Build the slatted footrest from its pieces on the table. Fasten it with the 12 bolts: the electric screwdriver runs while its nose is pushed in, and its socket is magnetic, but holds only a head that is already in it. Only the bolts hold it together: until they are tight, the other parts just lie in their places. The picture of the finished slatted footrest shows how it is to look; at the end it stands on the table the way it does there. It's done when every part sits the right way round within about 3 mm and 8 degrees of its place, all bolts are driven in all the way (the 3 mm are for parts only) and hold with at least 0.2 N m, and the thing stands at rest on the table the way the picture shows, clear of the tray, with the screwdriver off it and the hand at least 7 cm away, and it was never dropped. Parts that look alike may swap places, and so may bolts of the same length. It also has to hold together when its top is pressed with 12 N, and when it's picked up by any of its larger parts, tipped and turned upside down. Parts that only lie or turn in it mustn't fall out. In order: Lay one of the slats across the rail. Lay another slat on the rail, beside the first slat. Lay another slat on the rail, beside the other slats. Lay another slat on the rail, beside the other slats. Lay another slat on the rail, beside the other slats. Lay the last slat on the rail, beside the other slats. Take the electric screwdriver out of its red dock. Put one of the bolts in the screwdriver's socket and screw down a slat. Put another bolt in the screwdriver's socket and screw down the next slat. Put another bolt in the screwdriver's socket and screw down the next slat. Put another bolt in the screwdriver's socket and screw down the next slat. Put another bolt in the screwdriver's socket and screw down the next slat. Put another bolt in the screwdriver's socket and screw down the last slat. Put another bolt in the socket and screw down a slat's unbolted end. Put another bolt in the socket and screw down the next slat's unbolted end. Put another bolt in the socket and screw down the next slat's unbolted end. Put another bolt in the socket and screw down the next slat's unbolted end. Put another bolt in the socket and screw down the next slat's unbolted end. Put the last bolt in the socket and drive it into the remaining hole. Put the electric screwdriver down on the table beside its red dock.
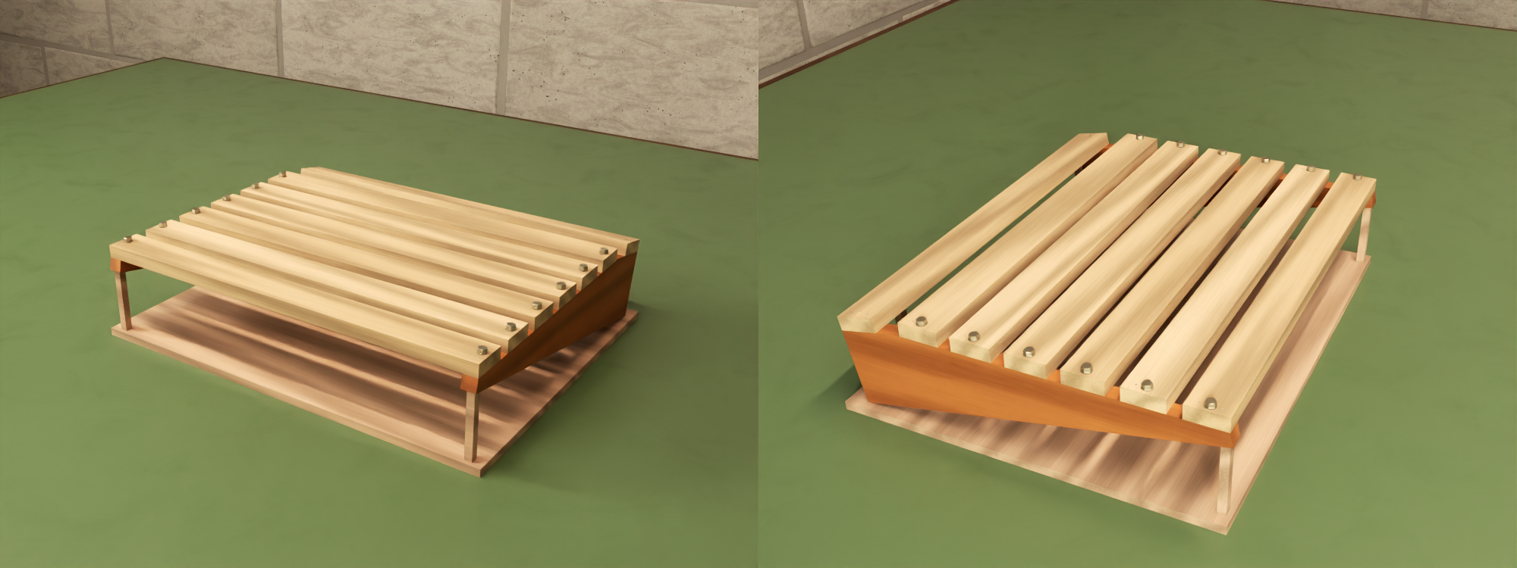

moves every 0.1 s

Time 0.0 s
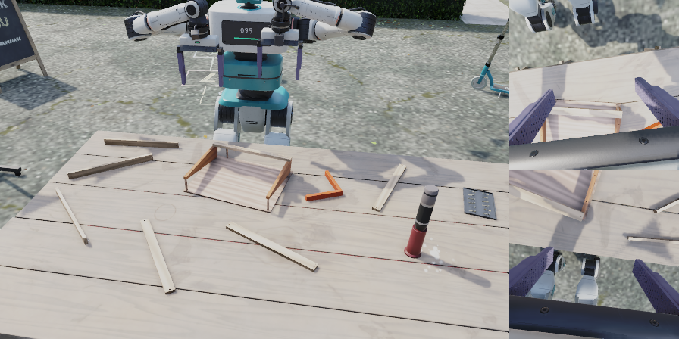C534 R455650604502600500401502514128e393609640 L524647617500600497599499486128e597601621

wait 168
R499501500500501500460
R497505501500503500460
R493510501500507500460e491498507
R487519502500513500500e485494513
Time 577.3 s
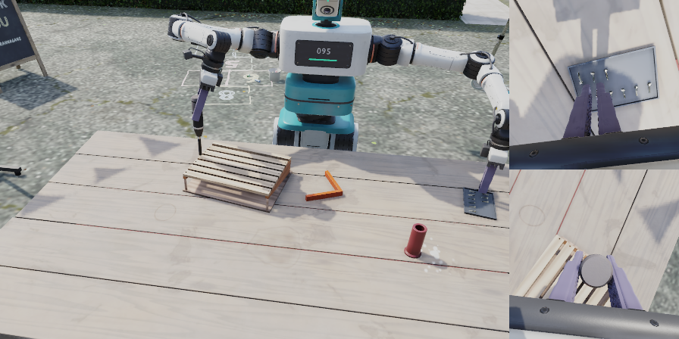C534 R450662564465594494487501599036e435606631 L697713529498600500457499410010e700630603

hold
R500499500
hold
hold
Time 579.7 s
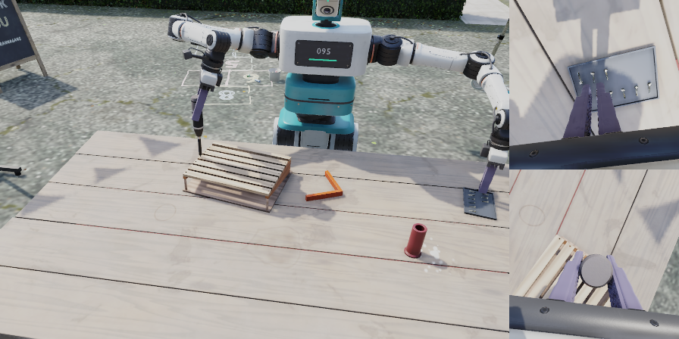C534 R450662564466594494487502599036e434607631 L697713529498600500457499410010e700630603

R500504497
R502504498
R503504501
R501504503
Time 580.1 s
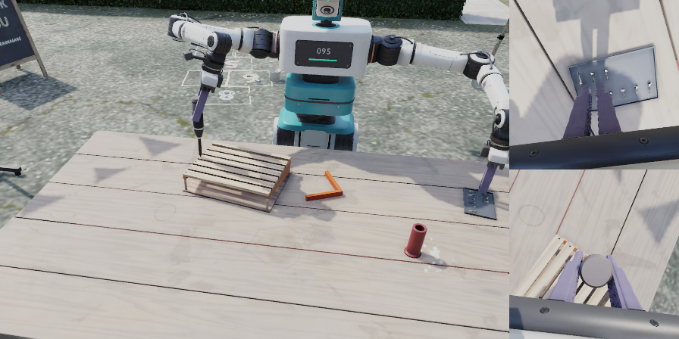C534 R450662564465593495487501599036e435606630 L697713529498600500457499410010e700630603

R498505503500500499500
R497505501
R499505499
hold
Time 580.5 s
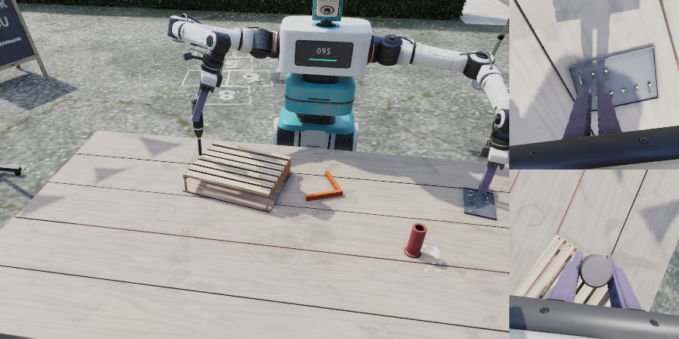C534 R450663564466594494487502599036e434607631 L697713529498600500457499410010e700630603

hold
hold
hold
hold
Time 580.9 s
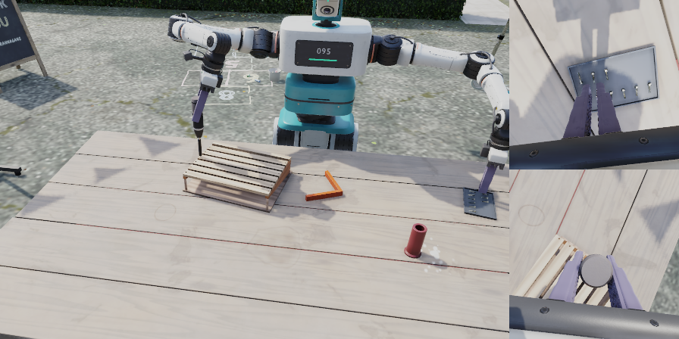C534 R450663564465594494487501599036e434607631 L697713529498600500457499410010e700630603

R500505500e496523495
hold
L500503499
L501506499500501500500
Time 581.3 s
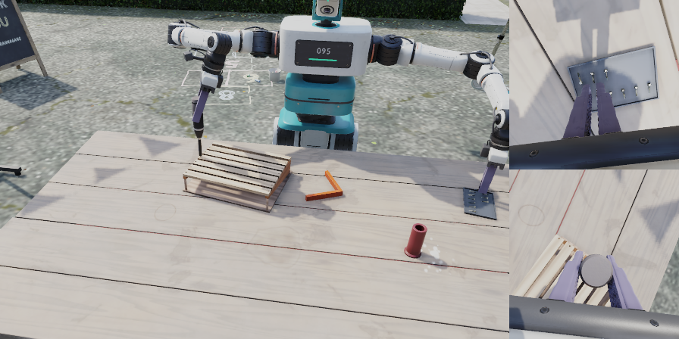C534 R450663564465593494487501599036e434612629 L697713529498600500457499410010e700630602

L503510498500502500500
R499505500 L503512498500503500500
R499506500 L502511498
L501508499500501500500
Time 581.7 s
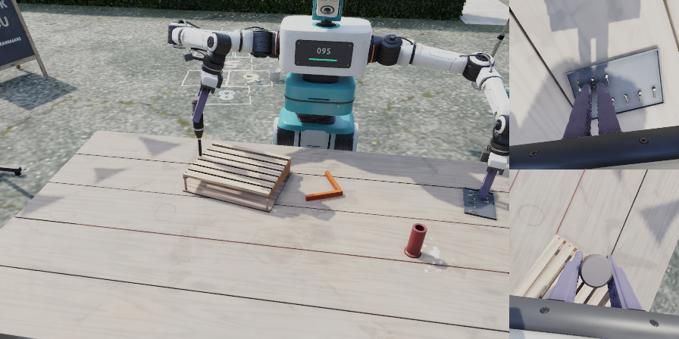C534 R450663564465594494487501599036e434612629 L698718528497600500454499411010e699631601

L500507499
L499506499
hold
R499506500 L499502500500500500491
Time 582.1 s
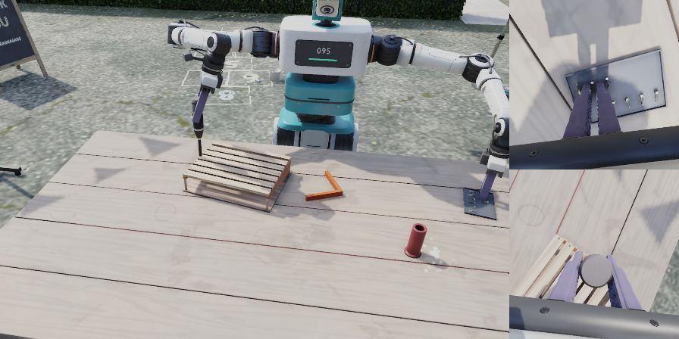C534 R450663564465594494487501599036e434612629 L698719528497600500454499411010e699632600

hold
R500506500
hold
hold
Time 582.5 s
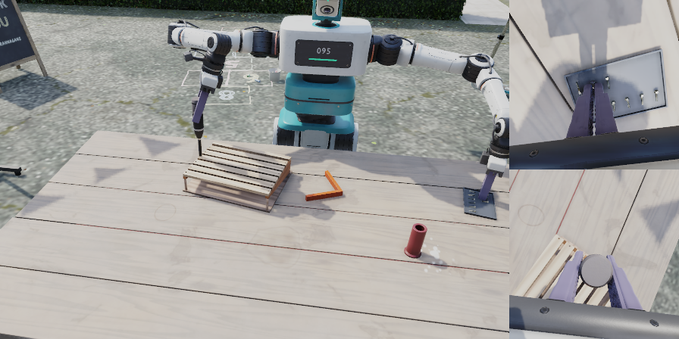C534 R450664564465593494487501599036e434612629 L698719528497600500454499411002e699632600

R499506500
hold
hold
hold
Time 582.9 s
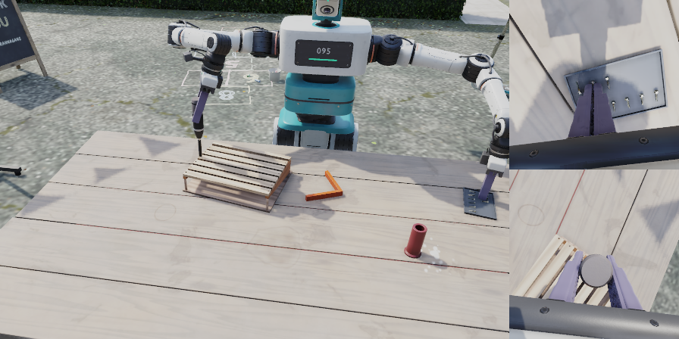C534 R450664564465594494487501599036e434612629 L698719528497600500454499411002e699632600

hold
hold
hold
hold
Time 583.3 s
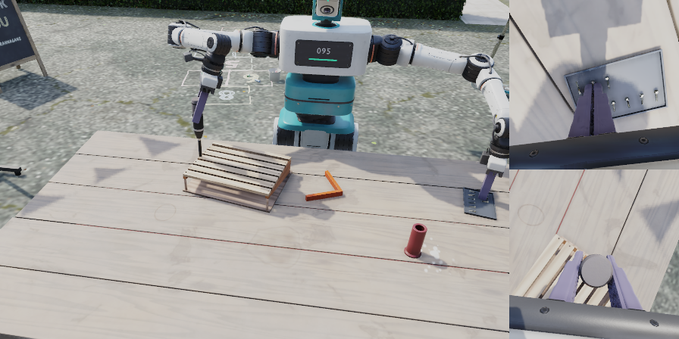C534 R450664564465594494487501599036e433612629 L698719528497600500454499411002e699632600

R500506500 L499501500
L499497500
L499490500
L496478500500503501500
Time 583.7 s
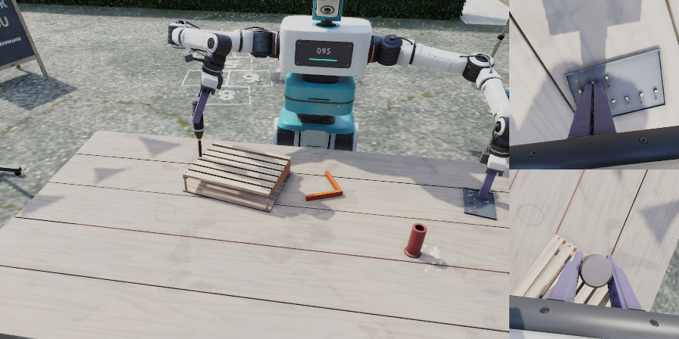C534 R450664564465593494487501599036e434612629 L698718528497600500454499411002e699631601

L489471501499507502500
R499506500 L475477502497515506500
L461487502496523510500
R499507500 L454494503495527511500
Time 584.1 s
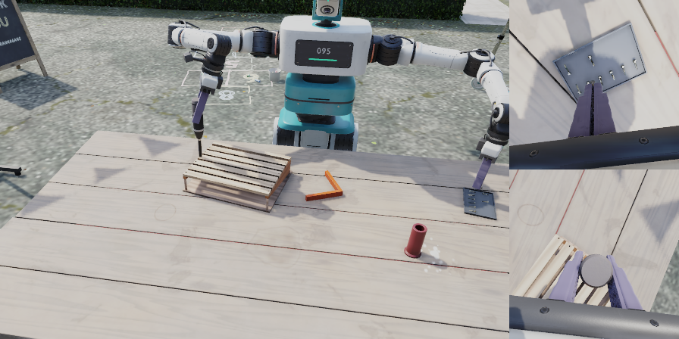C534 R450664564465594494487501599036e434613629 L688708529489599497436491424002e701629605

L453497504495529512500
L453498504495529512500
R500506500 L452498504494528512500
L452497505493528512500
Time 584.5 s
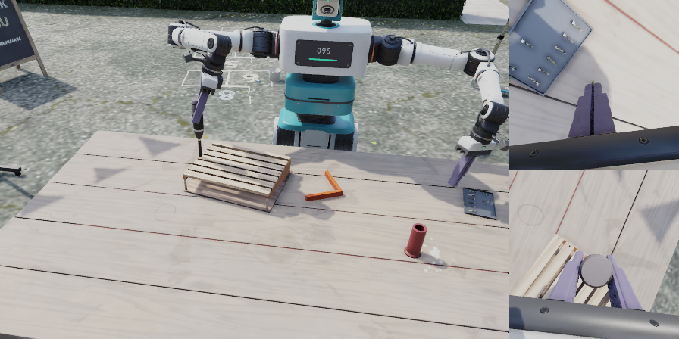C534 R450664564465593495487501599036e434613629 L667707531471596498413473459002e701629606

L452497506492528513500
L452497505491527513500
L452497505490526513500
R499507500 L451496505489526514500
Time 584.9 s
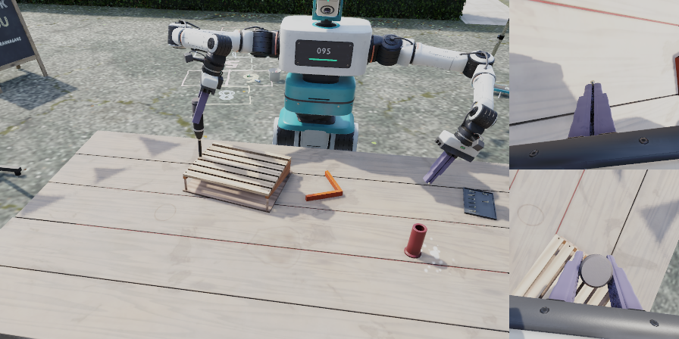C534 R450664564465593495487501599036e434612629 L649706532455589500411455496002e700631604

L451496506488525514500
L451496505487524515500
L450496505486523516500e494506488
L448496505485522516500
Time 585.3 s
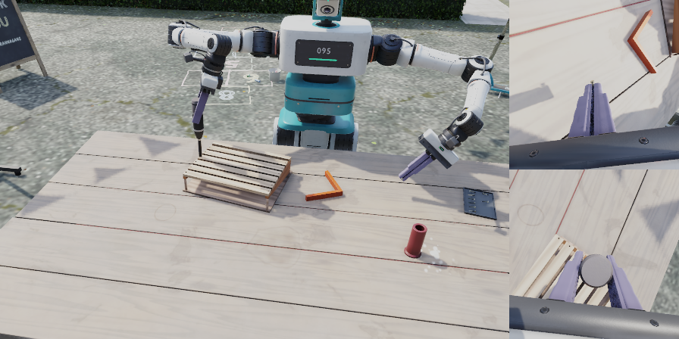C534 R450664564465593495487501599036e434612629 L628704535438578505428441537002e698634599

L447494505483521516500
L447495506482519517500
L447494505481517518500
R499506500 L446494505480515518500
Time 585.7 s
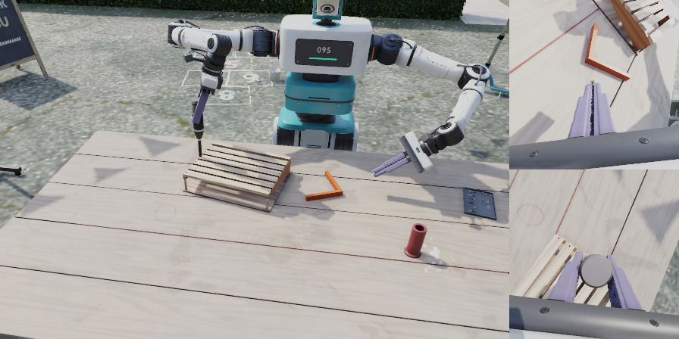C534 R450664564465593495487501599036e433612629 L602702538420560508464442573002e694640594

L446493505479514518500e488521487
L447494505479513518500
L447493505479512518500
L447494506479511519500
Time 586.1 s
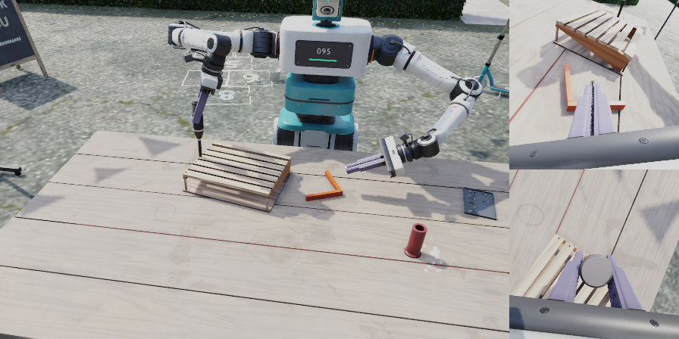C534 R450664564465594495487501599036e434613629 L578699540409539510495463593002e687652588

L449495506480509519500
L454495506481508517500
L460495505483506514500
L471496503489504510500
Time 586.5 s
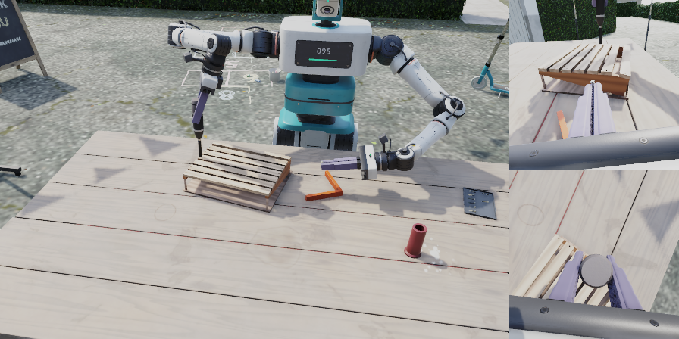C534 R450664564465594495487501599036e434613629 L558696542403518514513492599002e675667585

L483498502493503506500
L493499501497501503500
L497500500499500501500
hold
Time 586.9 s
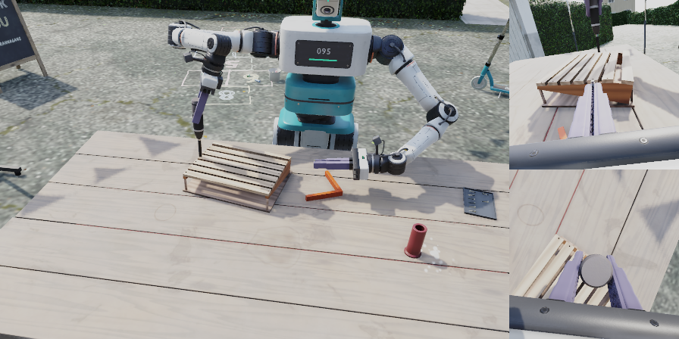C534 R450664564465594495487501599036e434613629 L553696543402513515515499599002e671671584

hold
L500501500
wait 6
R500506500500499500500
R501503500500496501500
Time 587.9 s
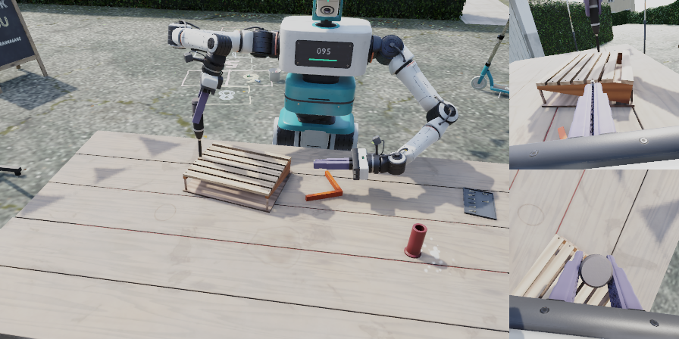C534 R450664564465593494486501599036e434613629 L553696543402513515515499599002e671671584

R501499499501493501500
R501497499501495501500
R500497500
R500496500
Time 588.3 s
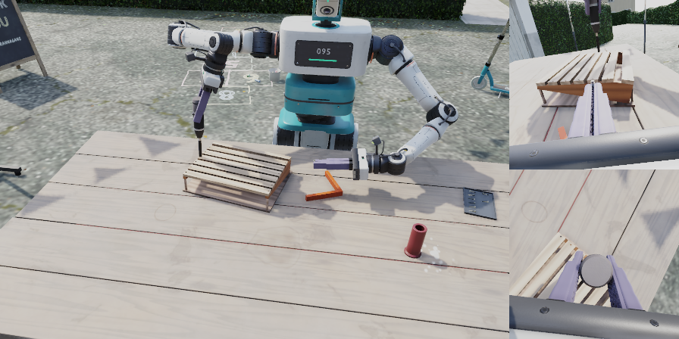C534 R451663563464593493481500598036e434612629 L553696543402513515515499599002e671671584

R499493500
R499492500
R499495500
hold
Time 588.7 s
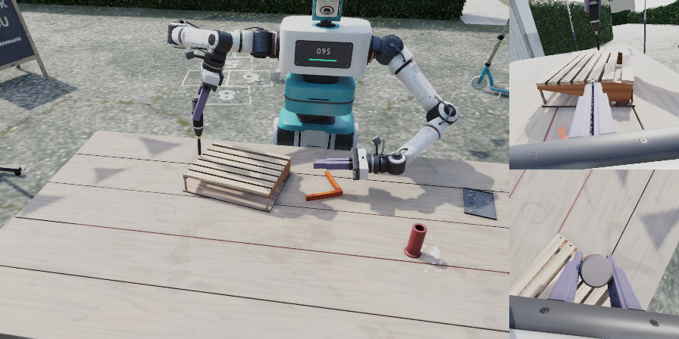C534 R450661563464593493481500598036e434612629 L553696543402513515515499599002e671671584

hold
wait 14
R500495500
R501489500500499500500
R509483495500496500500
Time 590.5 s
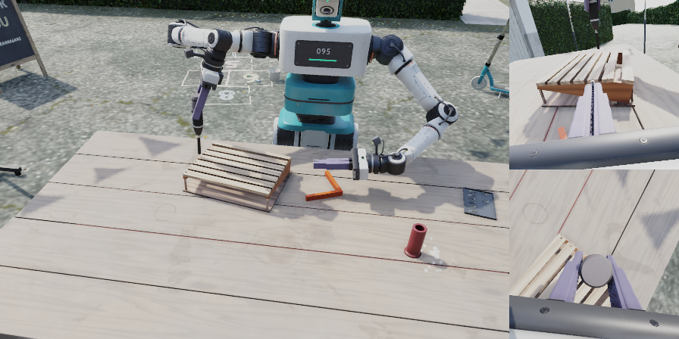C534 R450659563464593493480500598036e434611629 L553696543402513515515499599002e671671584

R519478487500491500500
R529476479500485500500
R536477474499481500500e514476478
R541479473499480500500e517472479
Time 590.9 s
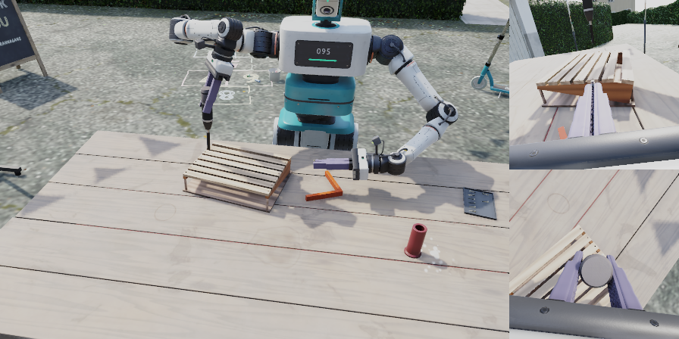C534 R462650555467593485460500592036e438604621 L553696543402513515515499599002e671671584

R543479474499479500500
R546481476499479500500
R548482478499479499500
R550485481500478499500e520485478
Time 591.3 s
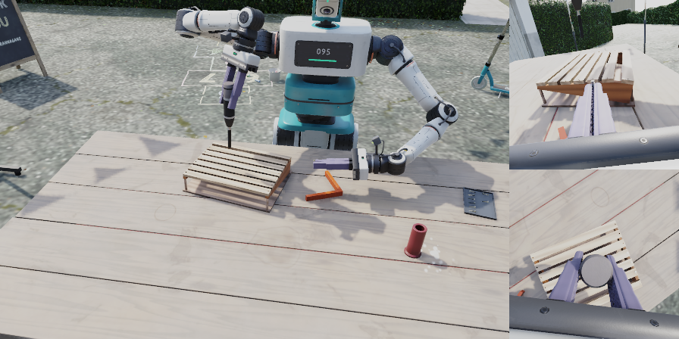C534 R480643545472593476437501578036e447596610 L553696543402513515515499599002e671671584

R551487483500478500500
R552490486499478500500
R553493489500478500500
R554497492500479500500
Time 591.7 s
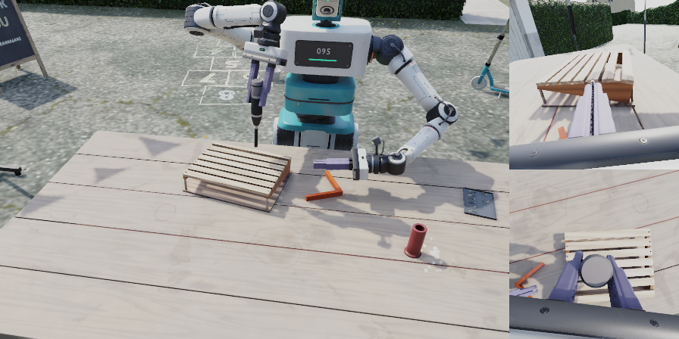C534 R505638538483593468413501549036e456591600 L553696543402513515515499599002e671671584

R555501495500479500500e522494481
R554505499500479499500
R553509503500479499500
R553512505501479500500
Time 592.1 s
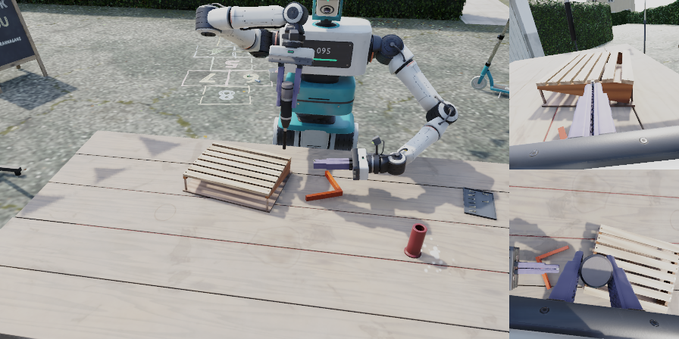C534 R530641537494593465402501519036e466590592 L553696543402513515515499599002e671671585

R552512505501480500500e524501484
R547514506500482500500
R540516506500484499500
R528515504500489499500
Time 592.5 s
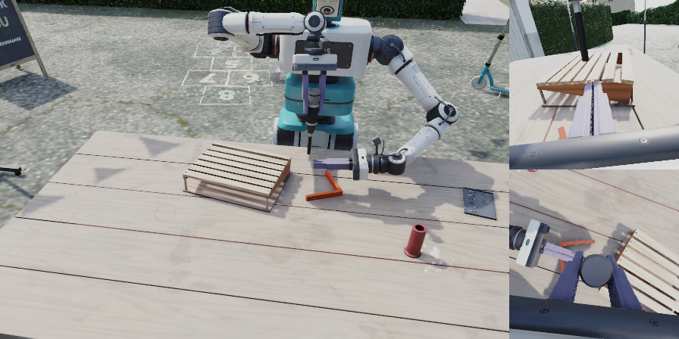C534 R551647540503594465400500492036e476592585 L553696543402513515515499599002e671671584

R513513502500495500500
R503508501
L500499500
hold
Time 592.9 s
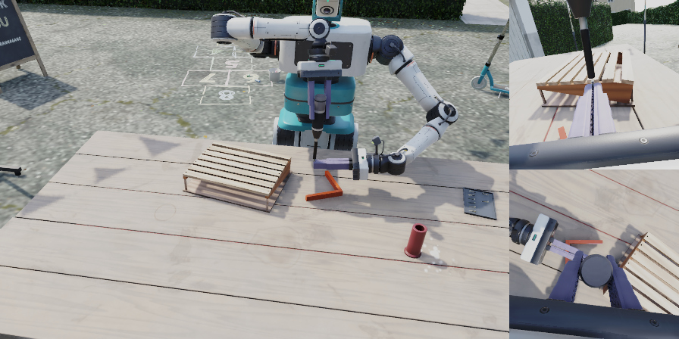C534 R554652540505594465401500487036e478594583 L553696543402513515515499599002e671671584

hold
hold
R500499500
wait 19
R500500500
R501501500
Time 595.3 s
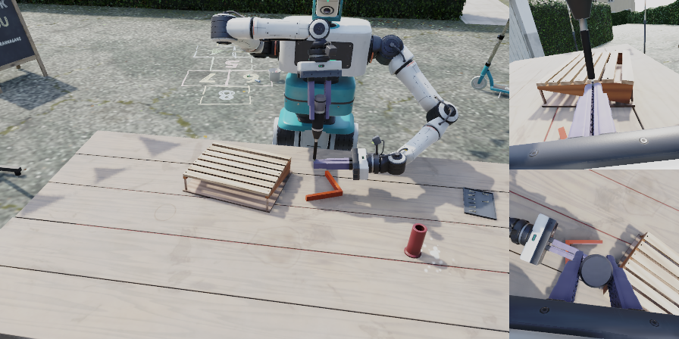C534 R554652540505594465401500487036e478594583 L553696543402513515515499599002e671671584

R501502501
R501503501
R500502501
R500501501
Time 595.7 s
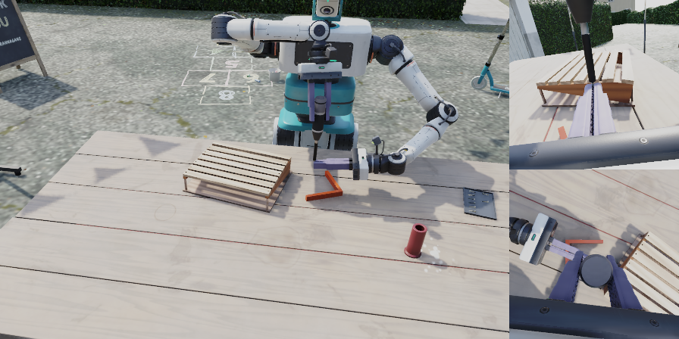C534 R554653540505594465401500487036e478594583 L553696543402514515515499599002e671671584

hold
R501501500
hold
R500501500
R499503501
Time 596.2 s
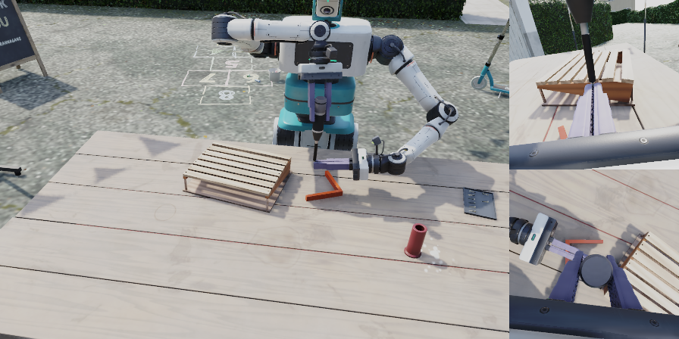C534 R555653540505594465401500487036e479594583 L553696543402514515515499599002e671671584

R499505501
R500505500
R502505499
R501504499
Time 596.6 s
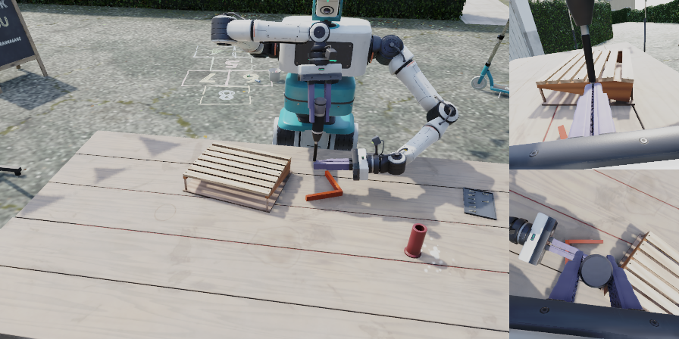C534 R555654540505594465401500487036e478595583 L554696543402515515515499599002e671671584

R498503499
R499502499500500499500
R501502498
hold
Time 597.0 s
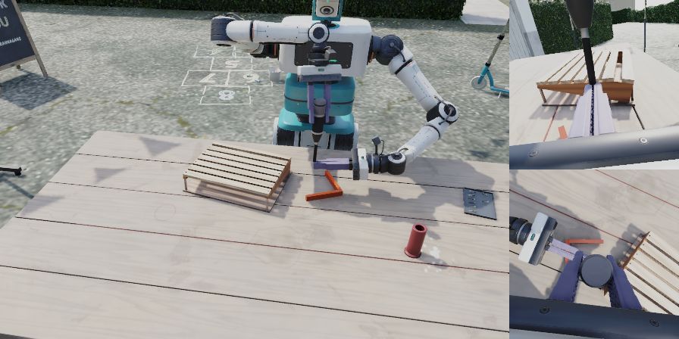C534 R554655540505594466401501487036e478595582 L553696543402514515515499599002e671671584

R500501500
R499499501
R499497501
R500498500
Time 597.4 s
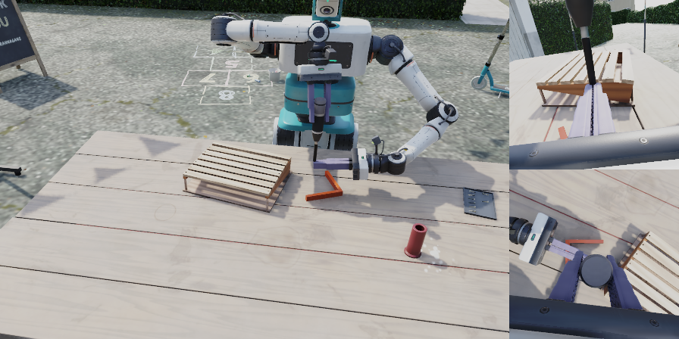C534 R554654540505594465401501487036e478595583 L553696543402514515516499599001e671671584

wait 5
R500499500
hold
hold
hold
L500500500500500500514
L500500500500500500509
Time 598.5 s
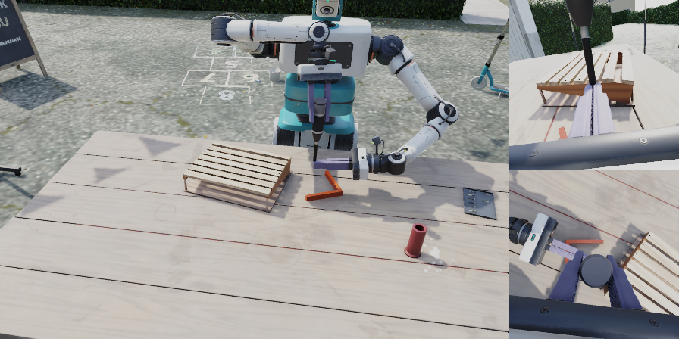C534 R554654540505594465401501487036e478595583 L553696543402514515515499599001e671671584

hold
hold
hold
hold
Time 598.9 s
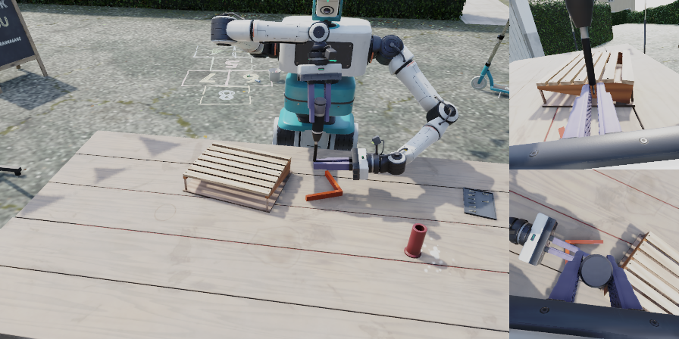C534 R554654540505594465401501487036e478595583 L553696543402514515515499599010e671671584

hold
R500494500 L505500500
R499489501 L511500499
R492484501500503500500 L521499497500500498500
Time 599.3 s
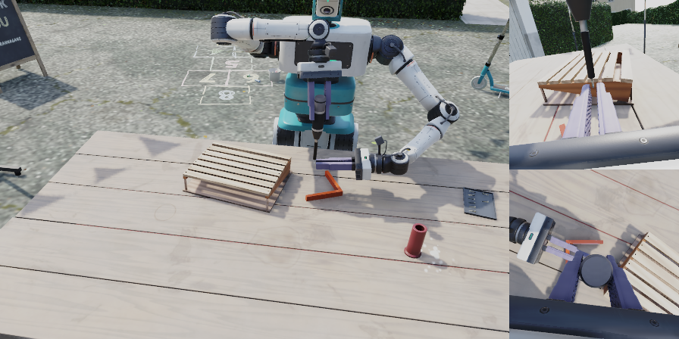C534 R554651540505594465401501488036e478594583 L557696543402514515515499599010e673670585

R481483502500507500500 L531500497499501496500
R466488504500512500500 L542502497498501492500e524476505
R453496506500516500500e471497519 L549504497497502488500
R447500506500518500500 L553505496496502485500
